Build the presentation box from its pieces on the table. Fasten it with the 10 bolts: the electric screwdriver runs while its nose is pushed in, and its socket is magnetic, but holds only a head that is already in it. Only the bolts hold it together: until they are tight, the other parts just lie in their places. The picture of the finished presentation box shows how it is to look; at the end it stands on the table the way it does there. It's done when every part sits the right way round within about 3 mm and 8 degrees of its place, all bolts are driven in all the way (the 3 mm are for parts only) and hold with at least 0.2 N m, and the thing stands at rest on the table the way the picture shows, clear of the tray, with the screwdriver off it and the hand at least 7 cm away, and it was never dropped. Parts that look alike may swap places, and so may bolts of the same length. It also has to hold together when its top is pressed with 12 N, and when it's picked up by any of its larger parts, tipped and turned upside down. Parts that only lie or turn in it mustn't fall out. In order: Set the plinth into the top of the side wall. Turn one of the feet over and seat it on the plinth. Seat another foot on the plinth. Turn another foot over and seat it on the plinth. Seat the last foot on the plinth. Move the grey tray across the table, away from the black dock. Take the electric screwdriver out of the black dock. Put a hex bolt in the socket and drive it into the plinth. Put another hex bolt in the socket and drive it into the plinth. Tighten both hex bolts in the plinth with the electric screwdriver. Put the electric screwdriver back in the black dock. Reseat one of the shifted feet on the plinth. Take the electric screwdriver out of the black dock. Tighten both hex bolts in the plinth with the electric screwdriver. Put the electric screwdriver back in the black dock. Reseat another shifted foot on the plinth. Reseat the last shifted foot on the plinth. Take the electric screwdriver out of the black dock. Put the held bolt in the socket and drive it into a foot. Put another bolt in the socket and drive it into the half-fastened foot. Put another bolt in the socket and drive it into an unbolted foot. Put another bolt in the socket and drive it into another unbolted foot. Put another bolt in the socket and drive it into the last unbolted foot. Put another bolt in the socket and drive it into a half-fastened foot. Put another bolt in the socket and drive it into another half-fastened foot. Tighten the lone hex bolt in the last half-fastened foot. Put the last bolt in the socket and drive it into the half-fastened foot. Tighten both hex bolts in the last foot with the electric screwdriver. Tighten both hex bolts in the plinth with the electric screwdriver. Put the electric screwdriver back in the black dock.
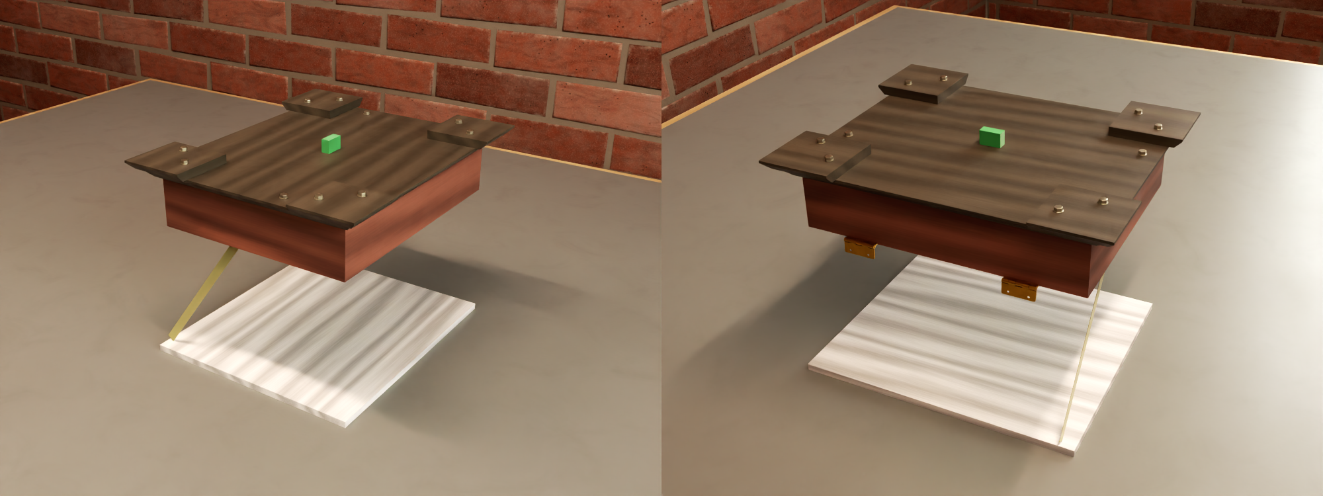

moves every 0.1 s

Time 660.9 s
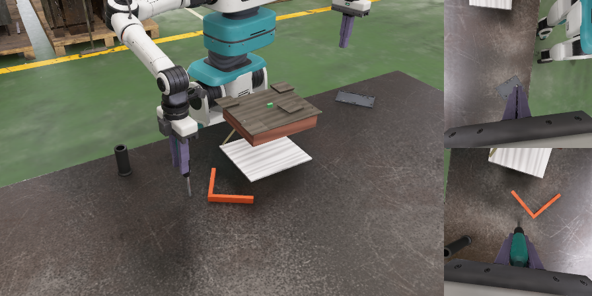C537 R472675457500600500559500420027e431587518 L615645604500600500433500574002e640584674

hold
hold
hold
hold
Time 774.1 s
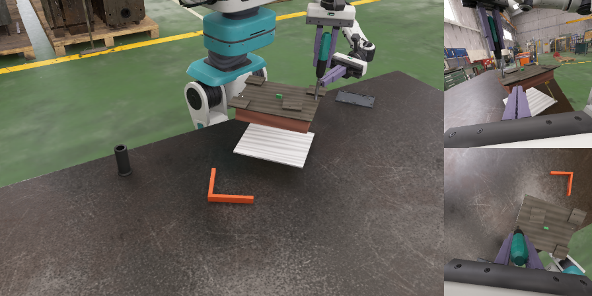C537 R575628525499600500402499519027e503565514 L586657552427514434433501574002e626634670

hold
hold
hold
hold
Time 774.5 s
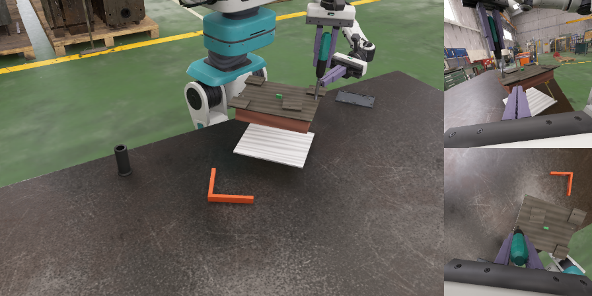C537 R575628525499600500402499519027e502565514 L586657552427514434433501574002e626634670

hold
hold
hold
hold
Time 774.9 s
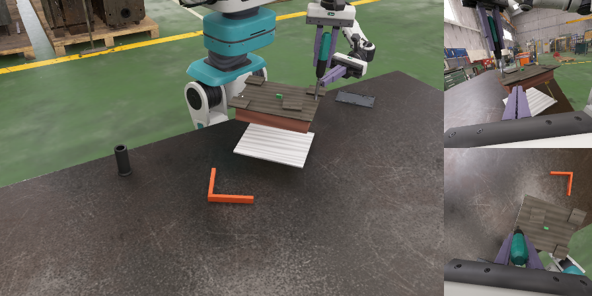C537 R575628525498600500402498519027e503565514 L586657552427514433433501574002e626634670

hold
hold
hold
hold
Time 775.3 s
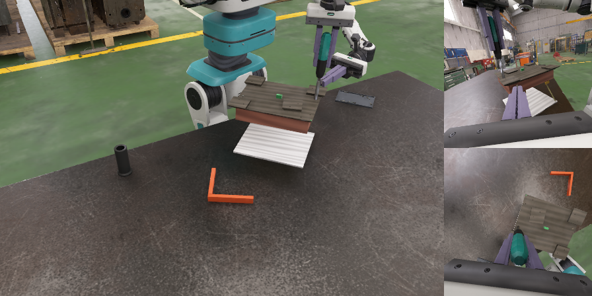C537 R575628525499600500402499519027e502565514 L586657552427514434433501574002e626634670

hold
hold
hold
hold
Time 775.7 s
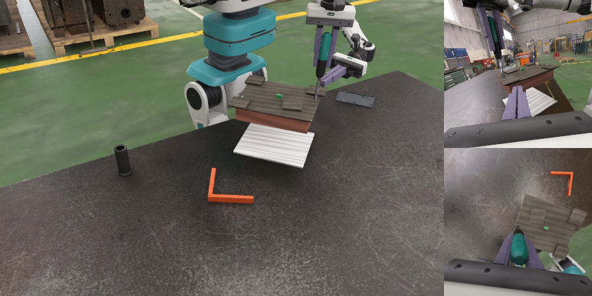C537 R575628525499600500402499519027e502565514 L586657552427514434433501574002e626634670

hold
hold
hold
hold
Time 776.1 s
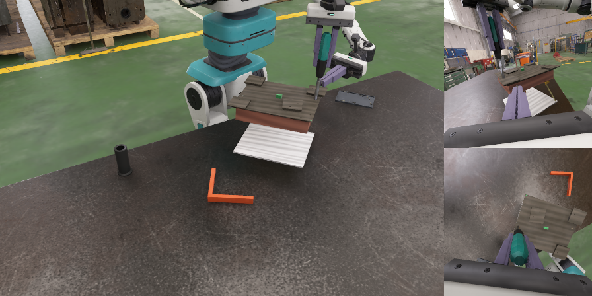C537 R575628525499600500402499519027e502565514 L586657552427514434433501574002e626634670

hold
hold
hold
hold
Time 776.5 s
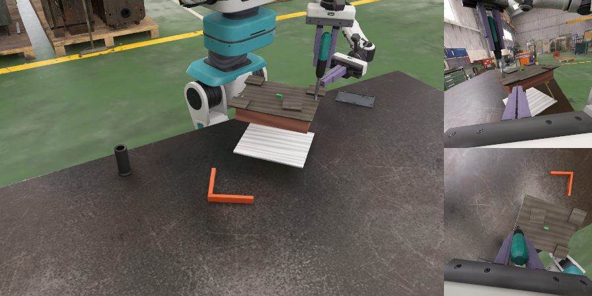C537 R575628525499600500402499519027e502565514 L586657552427514434433501574002e626634670

hold
hold
hold
hold
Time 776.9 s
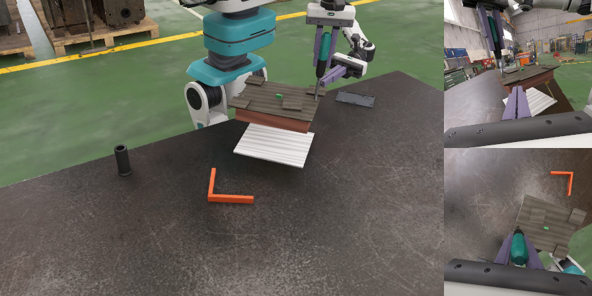C537 R575628525499600500402499519027e502565514 L586657552427514434433501574002e626634670

hold
hold
hold
hold
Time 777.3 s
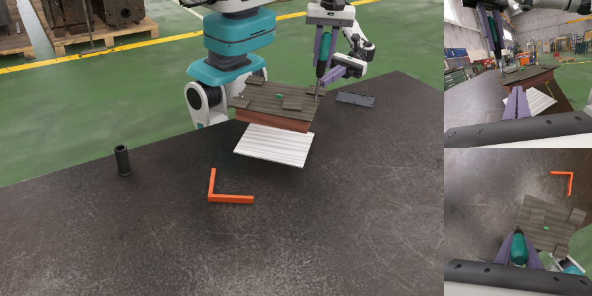C537 R575628525499600500402499519027e502565514 L586657552427514434433501574002e626634670

hold
hold
hold
hold
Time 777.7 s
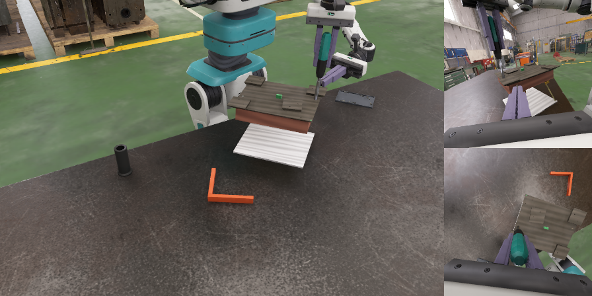C537 R575628525498600500402499519027e503565514 L586657552427514434433501574002e626634670

hold
L501500503
L503500506
L504500510
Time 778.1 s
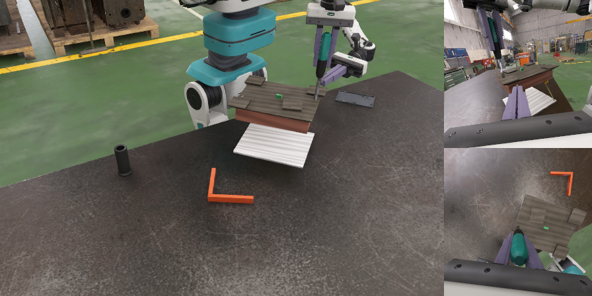C537 R575628525499600500402499519027e502565514 L587657554427514433433501574002e626633671

L505500513
L505500512
L504500509
R501500500500500499490
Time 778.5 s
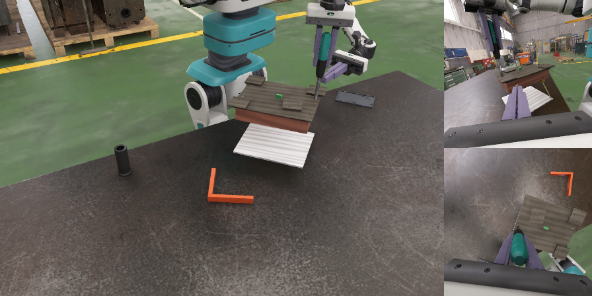C537 R575628525499600500402499519027e502565514 L588657558427514433433501574002e626632676

R501500500500500499490 L500500501
R501500500500500499490 L500500500
R501500500500500499490
hold
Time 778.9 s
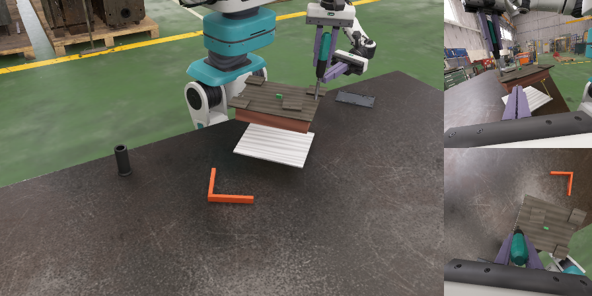C537 R575628525499600500402499519027e502565514 L588657558427514434433501574002e626632676

hold
hold
hold
hold
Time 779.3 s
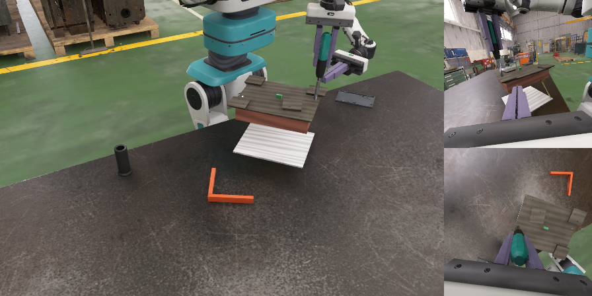C537 R575628525499600500402499519027e502565514 L588657558427514434433501574002e626632676

hold
hold
hold
hold
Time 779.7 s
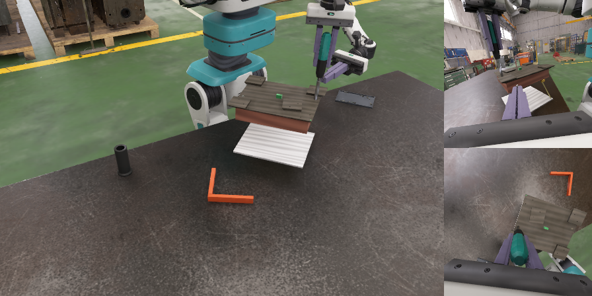C537 R575628525499600500402499519027e502565514 L588657558427514434433501574002e626632676

hold
hold
hold
hold
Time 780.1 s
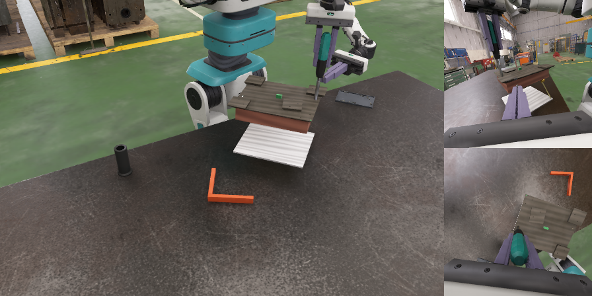C537 R575628525499600500402499519027e502565514 L588657558427514434433501574002e626632676

hold
hold
hold
hold
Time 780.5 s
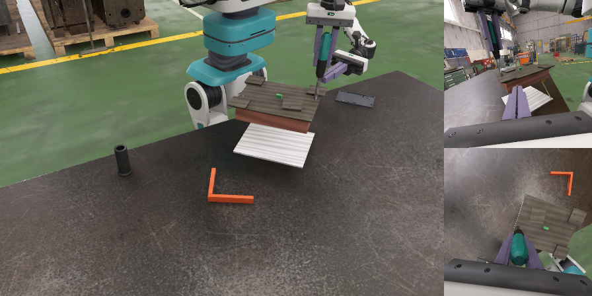C537 R575628525499600500402499519027e502565514 L588657558427514434433501574002e626632676

hold
hold
hold
R500500500
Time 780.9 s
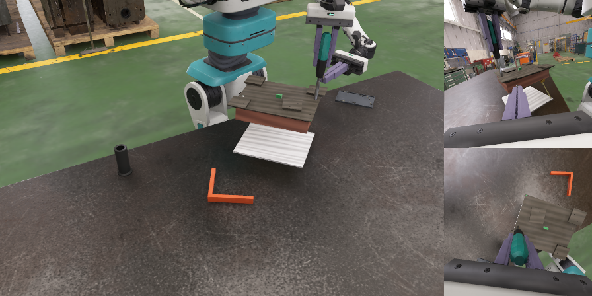C537 R575628525499600500402499519027e502565514 L588657558427514433433501574002e626632676

R499501501
R498501501
R499502500500499500500
R499502499500484500500
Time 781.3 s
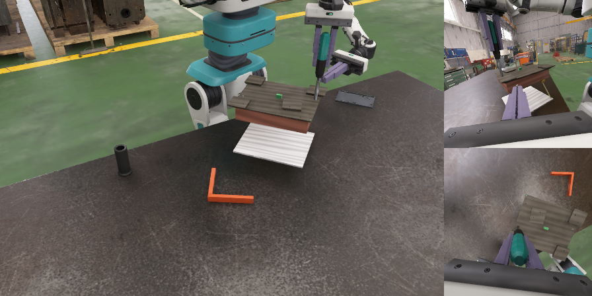C537 R575628525500600499401500515027e501565514 L588657558427514433433501574002e626632676

R498501499500463500500
R498502498500450500500
R498502498500447500500
R498502497500447500500
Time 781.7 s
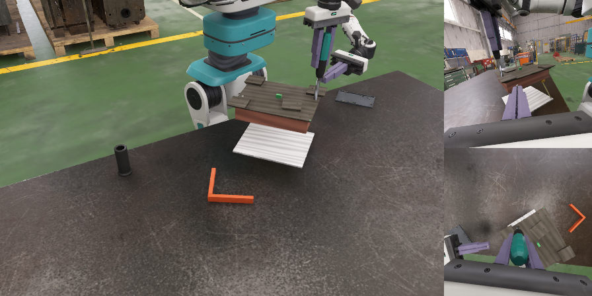C537 R574628524500600500417499445027e501568513 L588657558427514433433501574002e626632676

R498502497500447499500
R499502497500447499500e496504498
R500502497500447500500
R501502497499447500500
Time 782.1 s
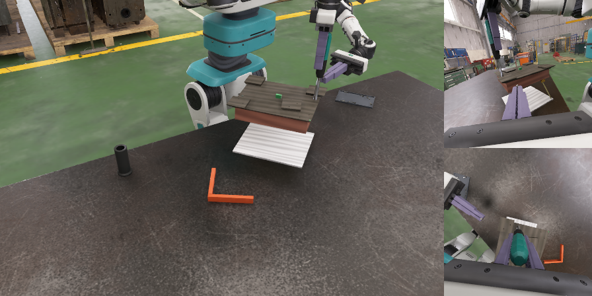C537 R573628523499600500482500402027e500570512 L588657558427514433433501574002e626633676

R501502497500447499500
R501502496500447499500
R502502497500447499500
R503502497500448499500
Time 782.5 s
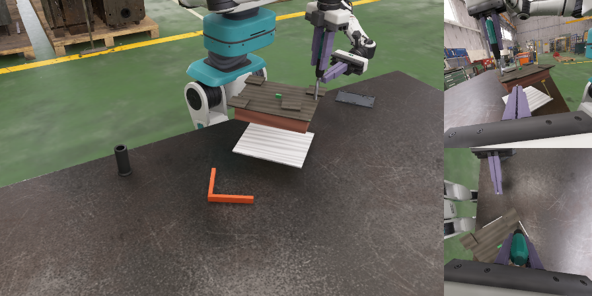C537 R573628522499600500559500419027e500572511 L588657558427514433433501574002e626633676

R504502497500448499500e500503499
R504502498500447499500
R504502499500447499500
R504503499500447498500
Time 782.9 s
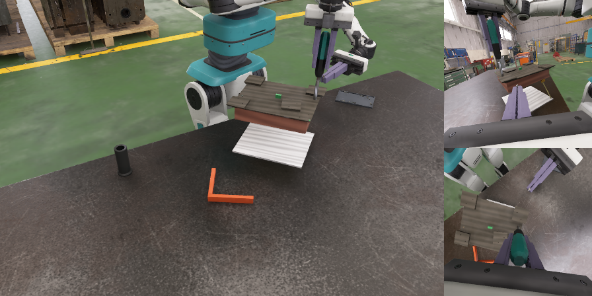C537 R575628521499600500599501486027e502574511 L588657558427514434433501574002e626632676

R504503500501447499500
R504502500501447499500
R504502501500447499500
R504503502500447499500
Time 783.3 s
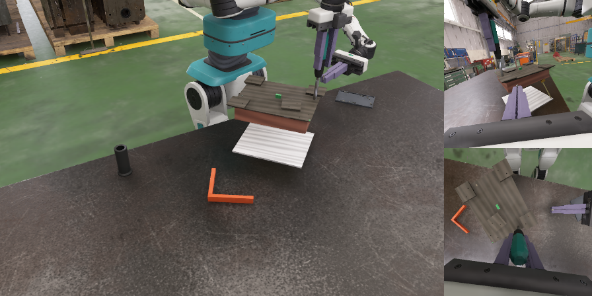C537 R576628522499600500579501562027e503575512 L588657558427514434433501574002e626632676

R504502503500447499500
R504502503501447499500e501501500
R503503503501448499500
R502501502501463498500
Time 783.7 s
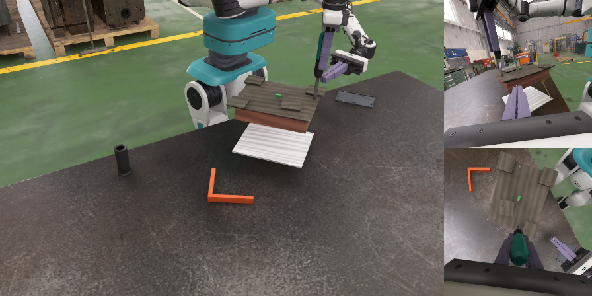C537 R576628523498600500514501599027e505576512 L588657558427514434433501574002e626632676

R502499501501484498500
hold
hold
hold
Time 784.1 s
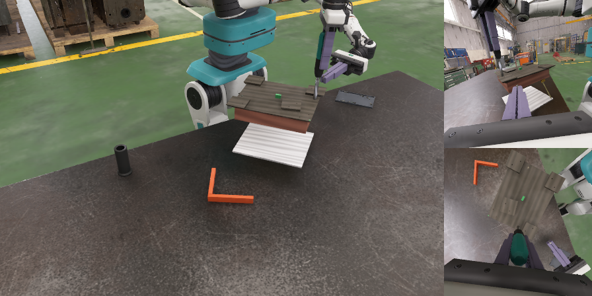C537 R576628523498600500507500600027e505576512 L588657558427514434433501574002e626632676

hold
hold
hold
hold
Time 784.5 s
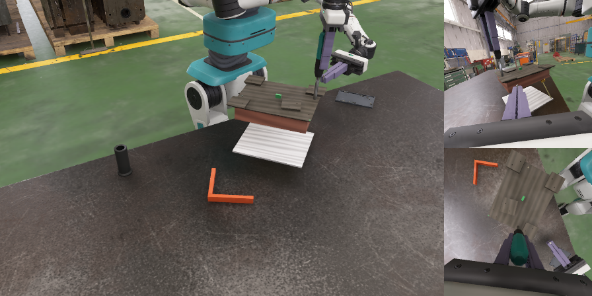C537 R577628523498600500507500600027e505576512 L588657558427514434433501574002e626632676

hold
hold
R501500500500501498500
R500499500500516499500
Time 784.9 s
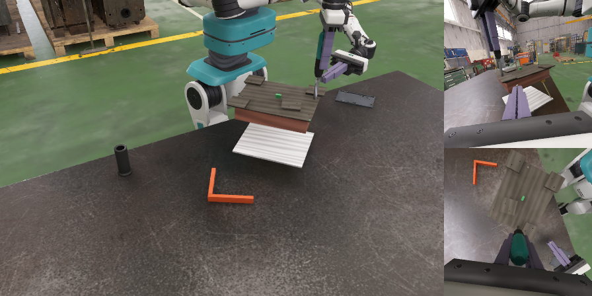C537 R576628523499600500511500599027e505576512 L588657558427514434433501574002e626632676

R499499499500536499500
R498499498500547499500
R498498498500550499500
R498498498500551500500
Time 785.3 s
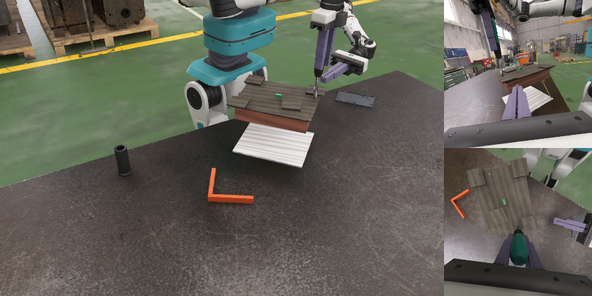C537 R576628522500600501573500568027e503576511 L588657558427514433433501574002e626632676

R498499498500551500500
R497499499500551500500e495494500
R498499500499551500500
R498499501499550500500
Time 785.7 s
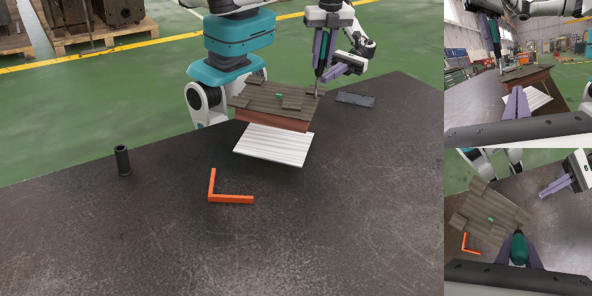C537 R575628522500600500600500497027e501574511 L588657558427514433433501574002e626633676

R498499501500550500500
R497499501500551499500
R497499501500551499500
R498499502501550499500
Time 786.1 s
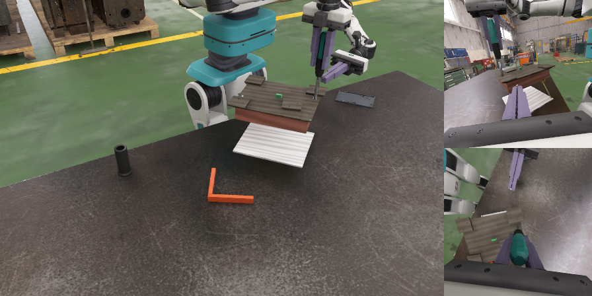C537 R574628522501600500569499428027e500573511 L589657558427514433433501574002e626632676

R498499502500551500500
R499499502500551500500e500492501
R499499502500551500500
R499499502500551500500
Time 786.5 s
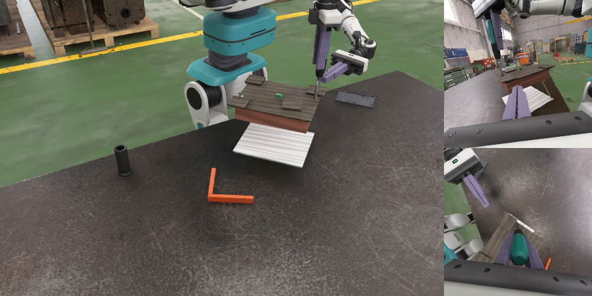C537 R573628523501600500498500400027e499570511 L588657558427514434433501574002e626632676

R500498502500550500500
R500498502500550501500
R501499502500551501500
R501499502500551501500
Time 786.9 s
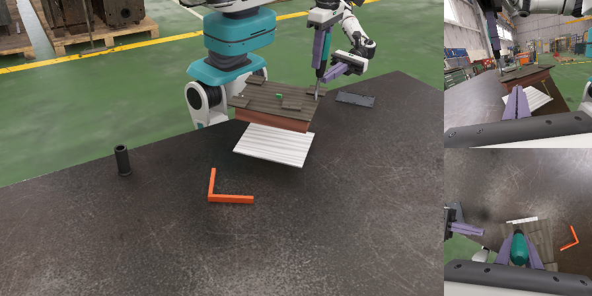C537 R573628524500600500429500430027e500569512 L588657558427514434433501574002e626632676

R501499502500551500500e502491504
R501499502500551500500
R502499501500551501500
R502499501500550501500
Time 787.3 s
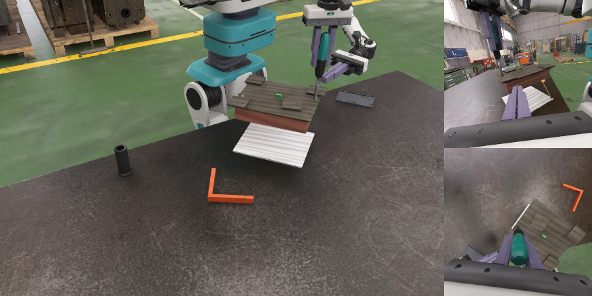C537 R574628525500600500400500500027e500565513 L588657558427514433433501574002e626632676

R502500500500550501500
R501500500500535500500
R500500500500514500500
R499500500500503500500
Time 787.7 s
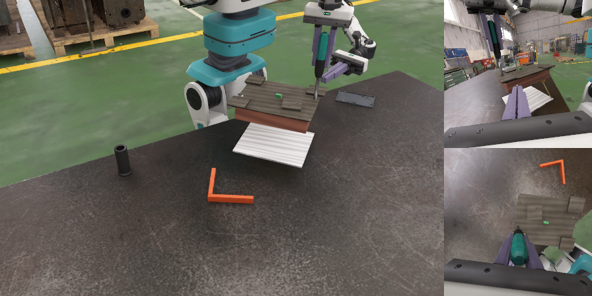C537 R575628525500600500408501540027e501564514 L588657558427514433433501574002e626632676

hold
hold
R500500500500500501500
hold
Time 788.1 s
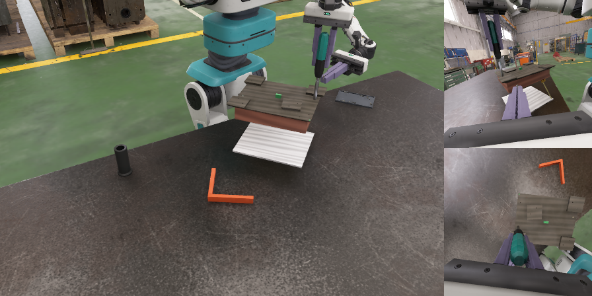C537 R575628525500600500409500541027e501564514 L588657558427514433433501574002e626632676

hold
hold
hold
hold
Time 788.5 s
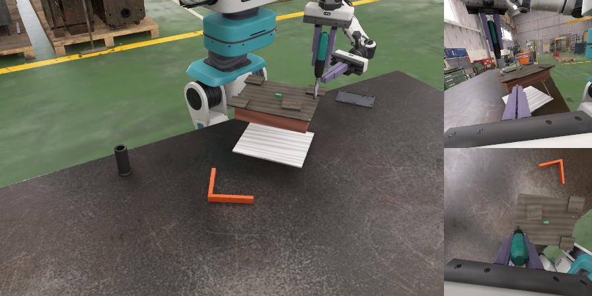C537 R575628525500600500409500540027e501564514 L588657558427514434433501574002e626632676

hold
hold
hold
hold
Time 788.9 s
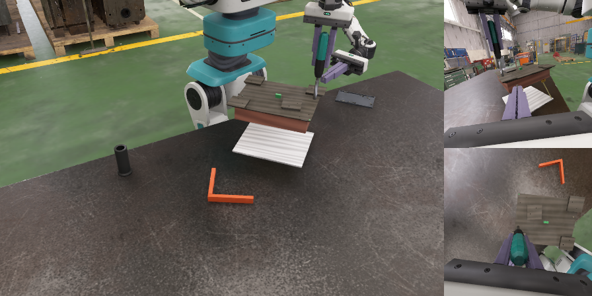C537 R575628525500600500409500540027e501564514 L588657558427514434433501574002e626632676

hold
hold
hold
hold
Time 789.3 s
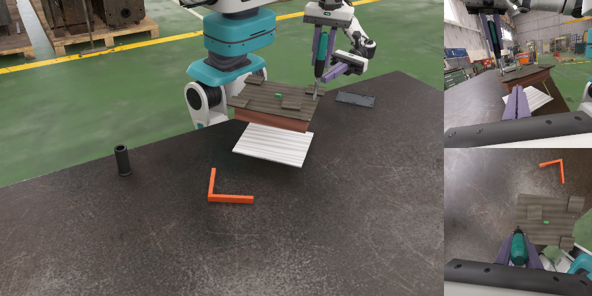C537 R575628525500600500409500540027e501564514 L588657558427514434433501574002e626632676

hold
hold
R500502500
R500505500
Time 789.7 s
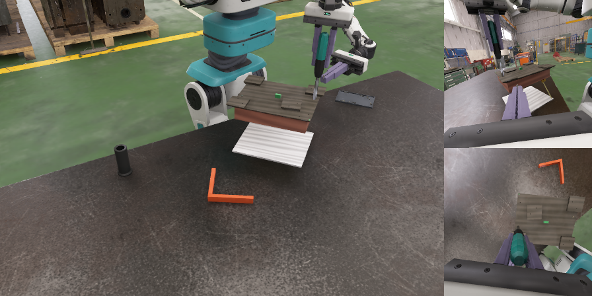C537 R575628525500600500409500540027e501564514 L588657558427514434433501574002e626632676

R500506500
hold
R501503500
R501501500500497500500
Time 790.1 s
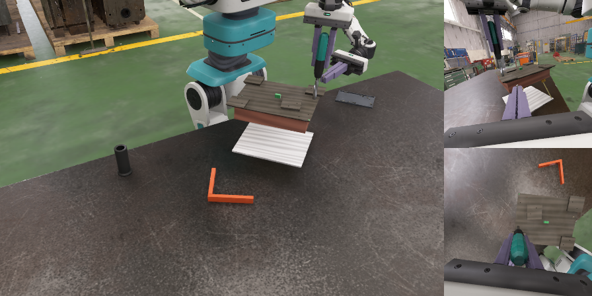C537 R575629525499600500408499540027e501564514 L588657559427514433433501574002e626632676

R500502500500480499500
R499502500500461499500
R498502500500452499500
R498502499500449499500
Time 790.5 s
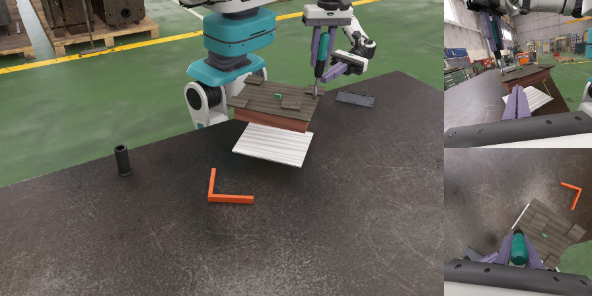C537 R574628525499600499401499483027e501566513 L588657558427514433433501574002e626633676

R499502499500448499500e497504497
R499502498500449499500
R499502498500449499500
R499503497500449499500
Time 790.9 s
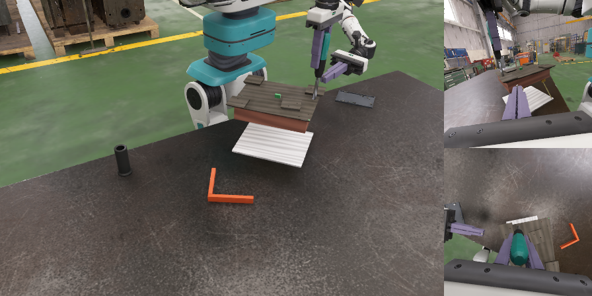C537 R573628524500600500442500419027e500568512 L588657558427514434433501574002e626632676

R500503497500449499500
R500502497500448499500
R501502497500448499500
R502503497500449499500
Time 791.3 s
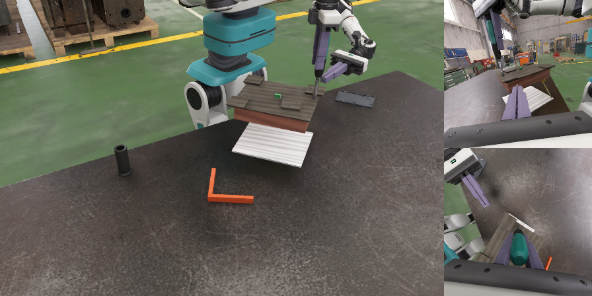C537 R572628523500600500516500401027e499571511 L588657558427514434433501574002e626632676

R503503497500449499500
R504502497500449499500e500503500
R504502497500449499500
R505503498500448498500
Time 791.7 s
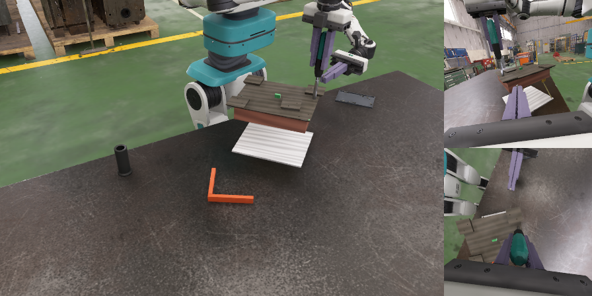C537 R573628522499600500580501441027e500572511 L588657558427514433433501574002e626633676

R505503498500448498500
R505502499500449498500
R505502500500449498500
R505503501500449498500
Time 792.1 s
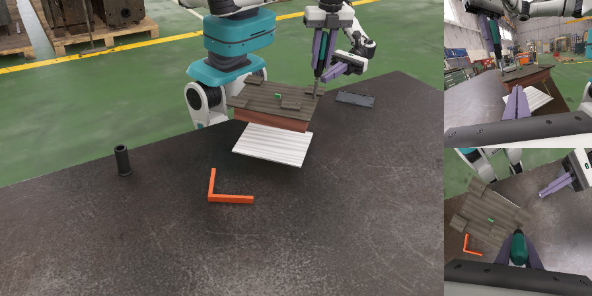C537 R575628522499600501599501514027e502575511 L588657558427514433433501574002e626633676

R504503502500448498500e501502500
R504503502500448498500
R504503502500449498500
R504503502501449499500
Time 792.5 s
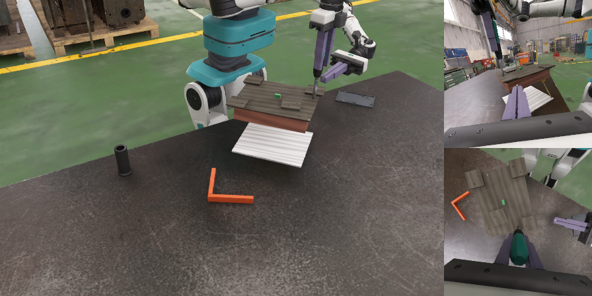C537 R575629523499600500560501580027e503575512 L588657558427514433433501574002e626633676

R504502503501449499500
R503502503500451498500
R503500502500468498500
R503498501500488498500
